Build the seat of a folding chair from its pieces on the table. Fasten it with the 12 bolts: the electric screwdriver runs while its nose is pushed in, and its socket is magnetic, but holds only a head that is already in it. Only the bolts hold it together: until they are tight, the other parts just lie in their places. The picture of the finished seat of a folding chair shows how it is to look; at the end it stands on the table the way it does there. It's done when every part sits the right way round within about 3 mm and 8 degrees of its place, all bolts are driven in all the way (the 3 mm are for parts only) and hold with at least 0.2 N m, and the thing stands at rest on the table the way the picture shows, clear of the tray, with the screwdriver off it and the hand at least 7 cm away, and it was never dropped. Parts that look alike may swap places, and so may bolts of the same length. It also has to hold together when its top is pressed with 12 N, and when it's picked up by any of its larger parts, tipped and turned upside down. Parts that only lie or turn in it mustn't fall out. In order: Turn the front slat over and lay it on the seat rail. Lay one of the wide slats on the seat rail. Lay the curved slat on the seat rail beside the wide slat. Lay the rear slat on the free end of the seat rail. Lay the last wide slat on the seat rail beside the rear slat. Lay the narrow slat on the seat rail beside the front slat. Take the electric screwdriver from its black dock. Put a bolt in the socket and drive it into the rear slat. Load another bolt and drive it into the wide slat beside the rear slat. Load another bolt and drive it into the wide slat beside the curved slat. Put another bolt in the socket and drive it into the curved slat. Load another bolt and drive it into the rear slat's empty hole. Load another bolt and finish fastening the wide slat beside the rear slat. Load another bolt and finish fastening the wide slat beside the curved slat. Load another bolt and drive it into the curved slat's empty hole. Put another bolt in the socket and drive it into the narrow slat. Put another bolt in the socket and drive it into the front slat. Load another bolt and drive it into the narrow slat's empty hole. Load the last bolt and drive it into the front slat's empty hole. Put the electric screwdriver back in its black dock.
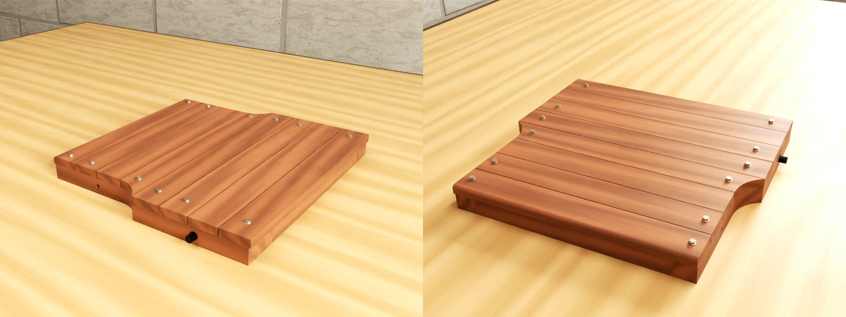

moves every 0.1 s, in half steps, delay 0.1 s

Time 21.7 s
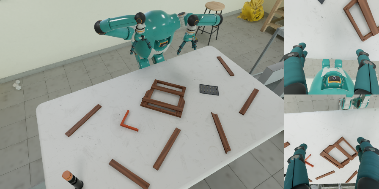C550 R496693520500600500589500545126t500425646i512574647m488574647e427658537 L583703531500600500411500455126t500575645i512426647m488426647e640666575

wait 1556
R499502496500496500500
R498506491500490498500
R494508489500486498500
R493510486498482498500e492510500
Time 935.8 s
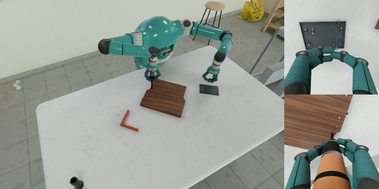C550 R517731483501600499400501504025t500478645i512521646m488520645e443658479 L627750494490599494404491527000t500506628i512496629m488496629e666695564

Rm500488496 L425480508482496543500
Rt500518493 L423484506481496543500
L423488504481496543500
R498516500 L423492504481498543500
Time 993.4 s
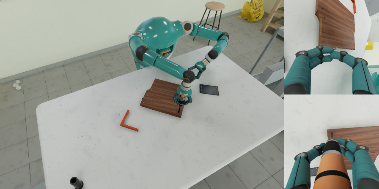C550 R563730425500600500407500537025t500478645i512522646m488520646e501661467 L591742496434567466425442532000t500505629i512496630m488496629e669708579

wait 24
R500496502
R500490502
R500480500
R500468502
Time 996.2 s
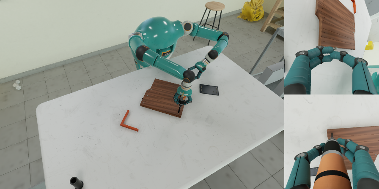C550 R563729426500600500407500537025t500478645i512522646m488520646e500661467 L591742496434567466425442532000t500505629i512496630m488496629e669708579

R500456508503500497500
R500448520506498493500
R496446536507496487500
R494446556510496482500
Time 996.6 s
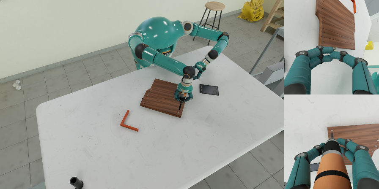C550 R563719429504600502407503536025t500478645i512522646m488520646e496656468 L591742496434567466425442532000t500505629i512496630m488496629e669708579

R493450572511496476500e423470506
R492456584515494470500
R490460592517494469500
R490464594517494467500
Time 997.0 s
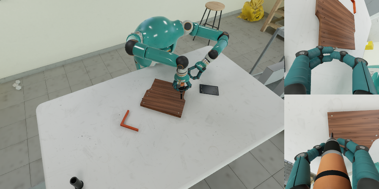C550 R562709445523597511407518533025t500478645i512522646m488520645e478652469 L591742496434567466425442532000t500505629i512496630m488496629e669707580

R492462592516492465500e415500516
R490470594515492467500
R490476592515494468500
R493478580515496470500
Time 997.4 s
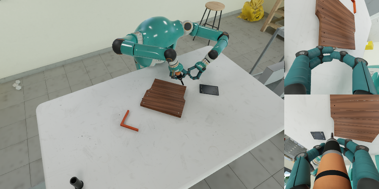C550 R560703466545587523413537532025t500478645i512522646m488520645e460653473 L591742496434567466425442532000t500505629i512496630m488496629e669707580

R496482565511496476500
R499488545508496483500
R498494526506498489500
R499498512
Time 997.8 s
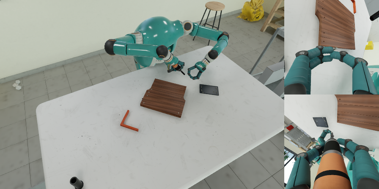C550 R560699478557577530418548532025t500478645i512522646m488520645e452656475 L591742496434567466425442532000t500505629i512496630m488496629e669707580

hold
hold
hold
hold
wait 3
